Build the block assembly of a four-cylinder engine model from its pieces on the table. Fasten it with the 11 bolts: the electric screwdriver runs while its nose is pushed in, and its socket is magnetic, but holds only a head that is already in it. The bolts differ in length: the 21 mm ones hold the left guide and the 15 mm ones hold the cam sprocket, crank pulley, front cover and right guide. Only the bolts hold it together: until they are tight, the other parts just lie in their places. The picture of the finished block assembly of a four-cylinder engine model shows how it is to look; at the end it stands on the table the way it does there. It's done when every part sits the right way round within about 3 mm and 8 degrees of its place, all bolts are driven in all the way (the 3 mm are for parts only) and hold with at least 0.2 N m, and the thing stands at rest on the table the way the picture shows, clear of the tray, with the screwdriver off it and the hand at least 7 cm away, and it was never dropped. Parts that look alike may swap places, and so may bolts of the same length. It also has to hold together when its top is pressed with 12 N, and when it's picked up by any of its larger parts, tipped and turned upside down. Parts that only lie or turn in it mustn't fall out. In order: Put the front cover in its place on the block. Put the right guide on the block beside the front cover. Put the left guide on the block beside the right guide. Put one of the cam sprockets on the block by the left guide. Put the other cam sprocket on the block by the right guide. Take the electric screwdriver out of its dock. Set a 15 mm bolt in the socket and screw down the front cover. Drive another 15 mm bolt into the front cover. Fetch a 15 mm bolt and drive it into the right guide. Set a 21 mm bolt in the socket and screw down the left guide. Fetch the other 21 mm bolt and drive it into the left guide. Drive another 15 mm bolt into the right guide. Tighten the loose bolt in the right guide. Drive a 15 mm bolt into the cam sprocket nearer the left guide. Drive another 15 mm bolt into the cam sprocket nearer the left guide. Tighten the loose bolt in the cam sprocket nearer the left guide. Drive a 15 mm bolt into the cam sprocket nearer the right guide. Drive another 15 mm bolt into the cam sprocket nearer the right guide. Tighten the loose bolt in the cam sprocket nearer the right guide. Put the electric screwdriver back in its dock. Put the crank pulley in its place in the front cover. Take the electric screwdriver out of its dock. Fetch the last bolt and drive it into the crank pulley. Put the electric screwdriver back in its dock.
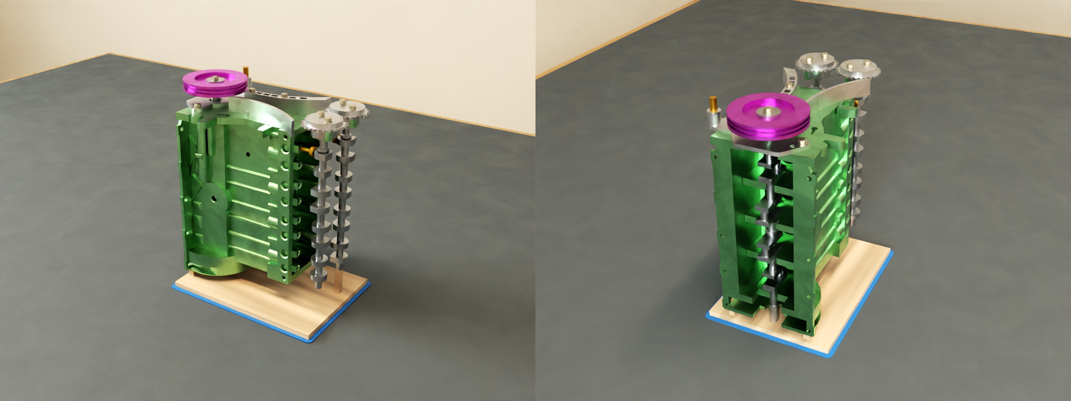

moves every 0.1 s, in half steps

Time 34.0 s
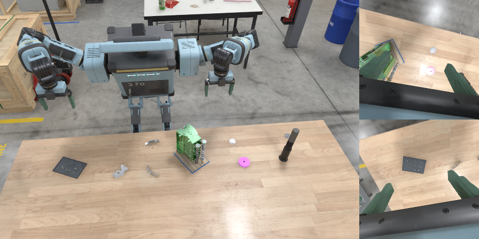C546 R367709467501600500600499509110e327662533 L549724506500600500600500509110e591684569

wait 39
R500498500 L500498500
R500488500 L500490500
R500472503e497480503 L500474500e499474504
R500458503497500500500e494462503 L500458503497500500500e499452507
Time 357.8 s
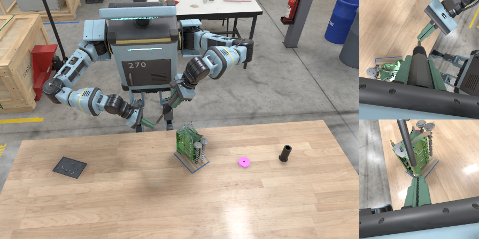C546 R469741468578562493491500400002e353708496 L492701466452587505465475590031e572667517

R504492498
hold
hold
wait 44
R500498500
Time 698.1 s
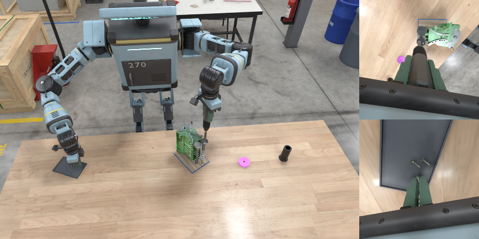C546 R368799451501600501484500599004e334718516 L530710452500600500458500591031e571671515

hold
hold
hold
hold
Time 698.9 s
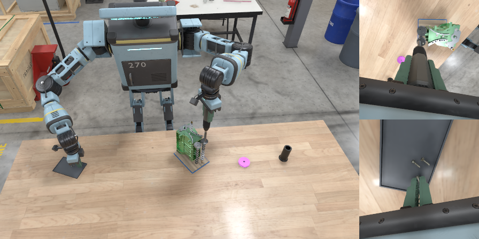C546 R368799451501600501484500599004e334718516 L530710452500600500458500591031e571671515

L499498501
hold
L499498501
hold
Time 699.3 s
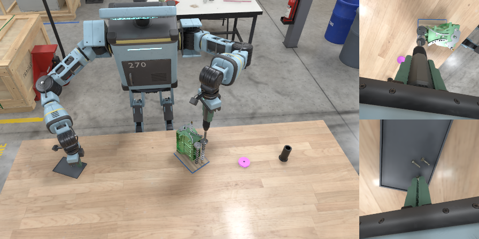C546 R368799451501600501484500599002e334718516 L530710452500600500458500591031e571671515

hold
hold
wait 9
L499500501
L499506501
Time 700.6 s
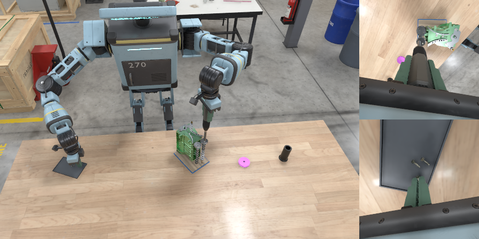C546 R368799451501600501484500599002e334718516 L530711452500600500458500591031e571671516

L500510500
L500512500
L500508500
L500508500
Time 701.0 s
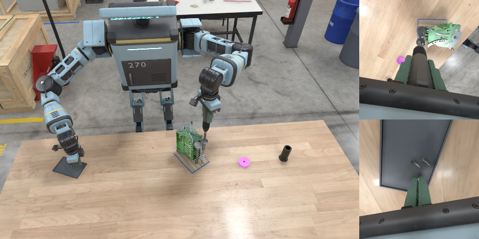C546 R368799451501600500484500599002e334718516 L530712452500600500458500591031e572672516

hold
hold
hold
L499506499e501514499
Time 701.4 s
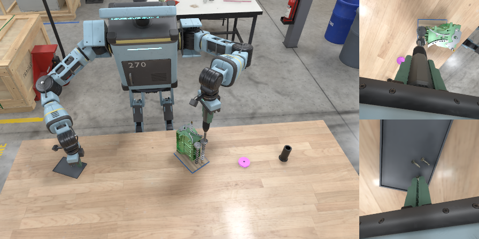C546 R368799451501600500484500599002e334718516 L530712452500600500458500591031e572672516

L500508500
L500510500
L500508500
L499510499
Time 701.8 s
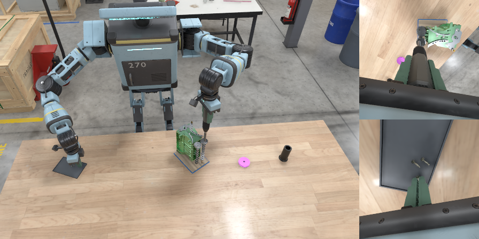C546 R368799451501600500484500599002e334718516 L530713452500600500458500591031e572674515

hold
L500510500
L500510500
hold
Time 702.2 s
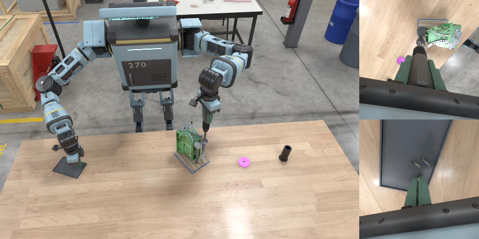C546 R368799451501600500484500599002e334718516 L530713452500600499458501591031e572674515

R500496500
R500488500 L500510500
R504474498499496499500 L500510500
R513464501497490497500
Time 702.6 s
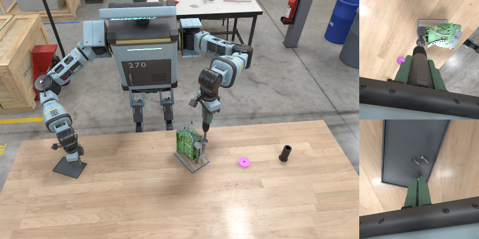C546 R369796452501600500483500599002e333717516 L530713452500600499458501591031e572674515

R527458503495476493500
R541458505493460490500 L500512500
R555460505490448488500e490480502
R570462504488438483500
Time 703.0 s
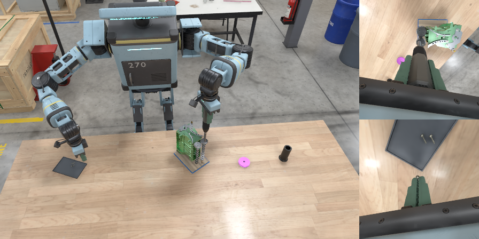C546 R379786453510599495452509587002e331714517 L530713452500600499458501591031e572674515

R572464504485434484500
R574464508484434485500
R571464511481434485500
R573462513480434484500
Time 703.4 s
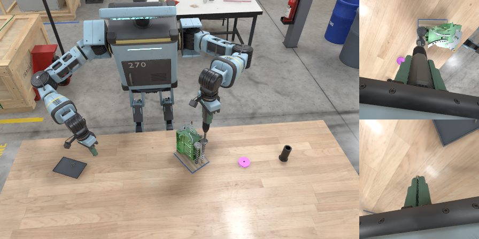C546 R395778455525596491418526551002e330712517 L530714452500600499458501591031e572674515

R573462513477434484500 L500512500
R574462511474434484500
R576464513473434486500
R577462511470434486500
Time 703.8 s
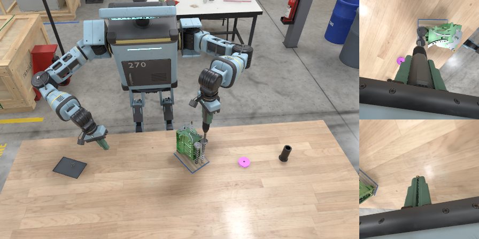C546 R409771458539591489409540507002e331713516 L530714452500600499458501591031e572674515

R578460510467436486500
R577460511464436486500e512498484
R576458513463438487500
R577456514461440486500
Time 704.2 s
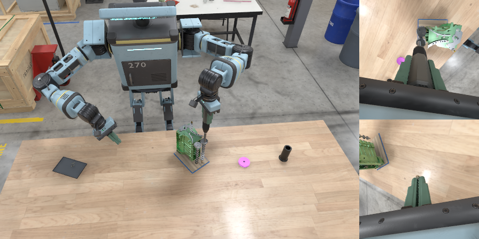C546 R425762461554584488422543454002e334713513 L530714452500600499458501591031e572675515

R577458514460440485500
R576460515457442485500
R573462516457446485500 L501512499
R573462516454446485500
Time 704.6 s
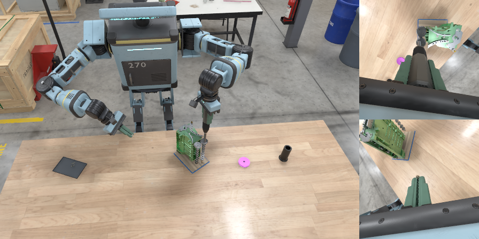C546 R441753464568573489455529415002e338715510 L530714452500600500458500591031e572675515

R568464514456452486500
R561468510461460486500
R547474508471468490500
R528484505481480494500
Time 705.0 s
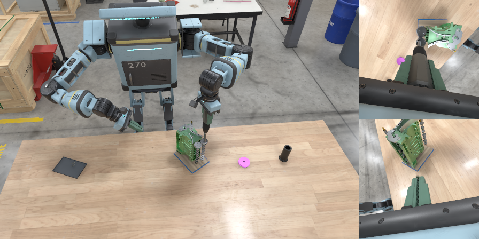C546 R455746467578563493488503401002e344718506 L530714452500600500458500591031e572675515

R513492501490490496500 L499512499
R506498500
hold
hold
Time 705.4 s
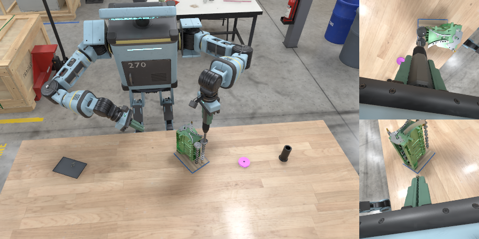C546 R456745467579561493491500400002e345718506 L530714452500600500458500591031e572675515

L500510500
hold
L500512500
hold
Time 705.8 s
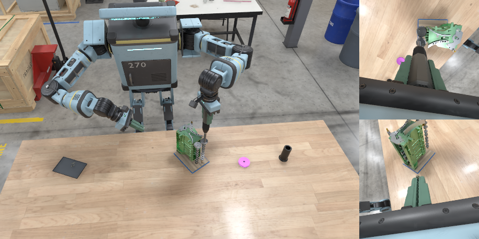C546 R456745467579562493491500400002e345718506 L530714452500600500458501591031e572675515

hold
hold
hold
hold
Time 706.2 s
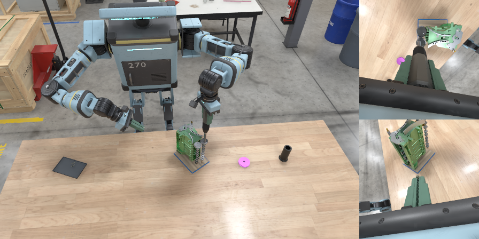C546 R456745467579562493491500400002e345718506 L530714452500600500458500591031e572675515

hold
hold
hold
hold
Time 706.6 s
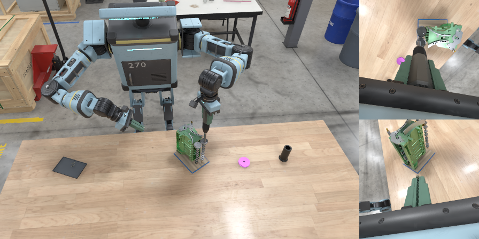C546 R456745467579562493491500400002e345718506 L530714452500600500458500591031e572675515

hold
hold
hold
hold
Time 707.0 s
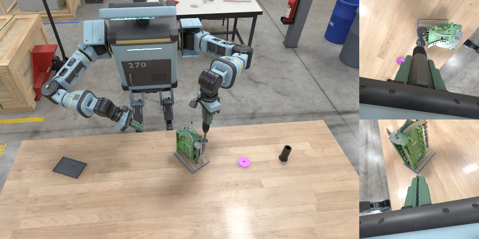C546 R456745467579562493491500400002e345718506 L530714452500600500458500591031e572675515

hold
hold
hold
hold
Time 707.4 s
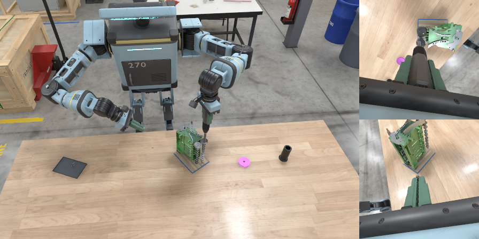C546 R456745467579562493491500400002e345718506 L530714452500600500458500591031e572675515

hold
hold
hold
hold
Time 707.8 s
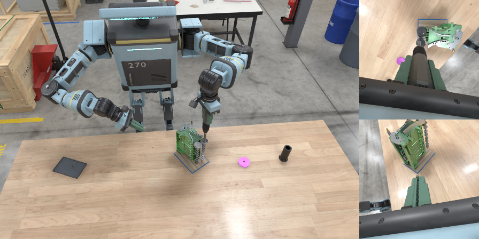C546 R456745467579562493491500400002e345718506 L530714452500600500458500591031e572675515

hold
hold
hold
hold
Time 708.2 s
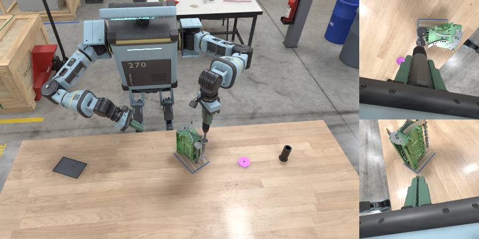C546 R456745467579562493491500400002e345718506 L530714452500600500458500591031e572675515

hold
hold
hold
hold
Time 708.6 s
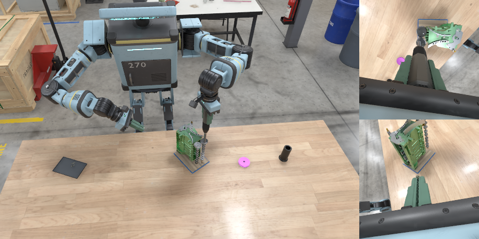C546 R456745467579562493491500400002e345718506 L530714452500600500458500591031e572675515

hold
hold
hold
hold
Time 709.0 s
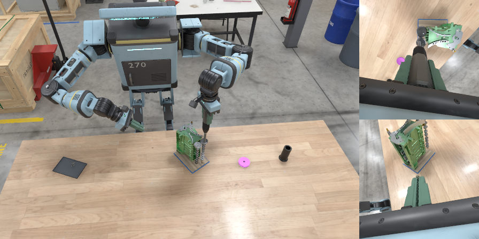C546 R456745467579562493491500400002e345718506 L530714452500600500458500591031e572675515

hold
hold
hold
hold
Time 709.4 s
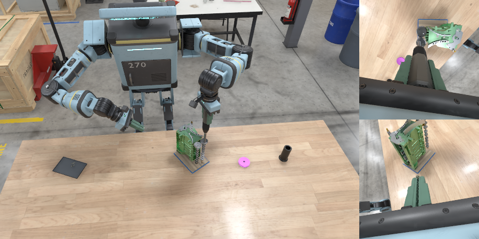C546 R456745467579562493491500400002e345718506 L530714452500600500458500591031e572675515

hold
hold
L500508500
L500504500
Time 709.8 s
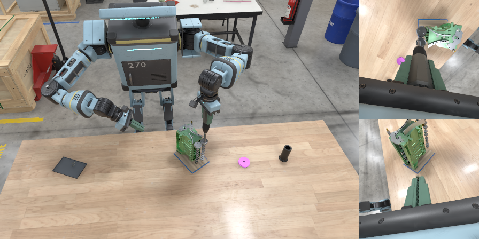C546 R456745467579562493491500400002e345718506 L530714452500600500458500591031e572675515

L499494499
L499482501
L499470504
L499454510
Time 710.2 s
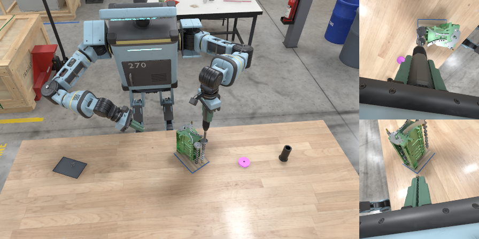C546 R456745467579562493491500400002e345718505 L530709452500600500458500591031e572673515

L498466517
L498484517
L498506514
L498518509
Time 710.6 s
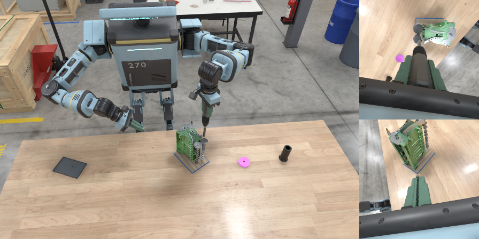C546 R456745467579562493491500400002e345718506 L529707456500600500458500591031e573672517

L499520504
L499512501
L500506500
hold
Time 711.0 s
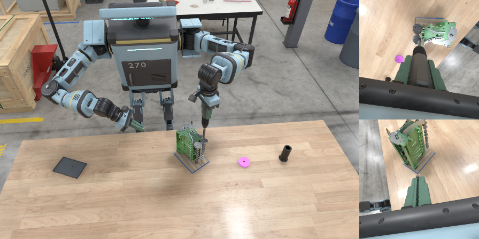C546 R456745467578562493491500400002e345718506 L529710456500600500458500591031e573673517

hold
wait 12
L501504501
L503508500
L503508500
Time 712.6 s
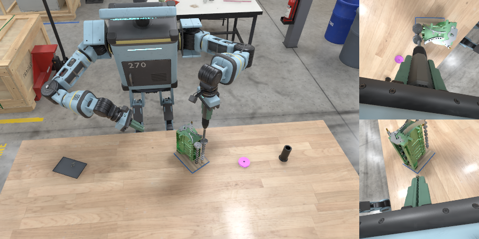C546 R456745467578562493491501400002e345718506 L530711456500600500458500591031e574674517

L499506501
L494502500
hold
L501500499
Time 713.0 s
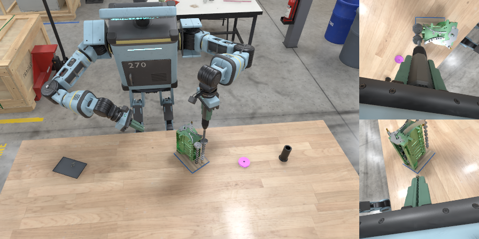C546 R456745467578562493491500400002e345718506 L529712456501600500458500591031e573674517

L506500500
L503500503
L496496504
L494496497
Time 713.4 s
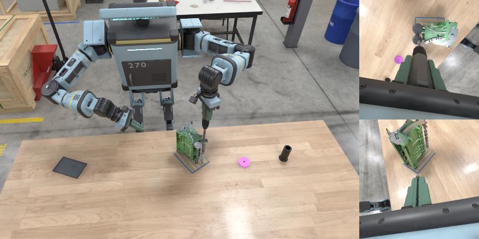C546 R456745467578562493491501400002e345718506 L530713456500600499457500590031e574675517

L495496493
L500498497
L501498501
hold
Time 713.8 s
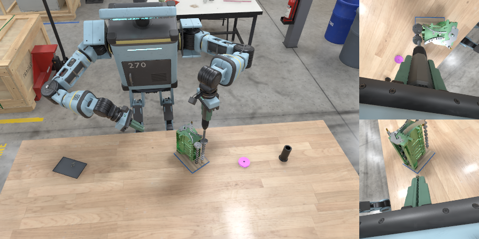C546 R456745467579562493491500400002e345718506 L529713456500600500458500591031e573674517

hold
hold
hold
hold
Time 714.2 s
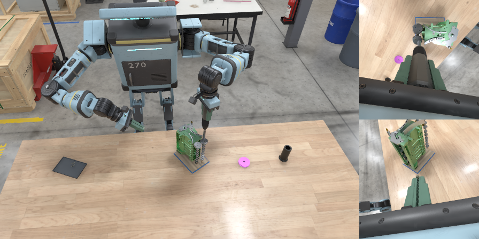C546 R456745467578562493491501400002e345718506 L529713456500600500458500591031e574675517

L499502501
L500506500
L500510500
L500512500
